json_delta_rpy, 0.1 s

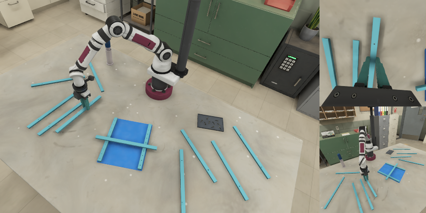R 378 -239 24, 0 0 -100, 0 100 0, 17. Camera 809 435 902, -59 -30 -75, -54 84 9

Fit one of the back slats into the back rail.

{"arm": {"position": {"x": 0.2, "y": 6.4, "z": 10.5}, "rotation": {"roll": 0.2, "pitch": 0.0, "yaw": -1.0}, "grip": 0.00}}
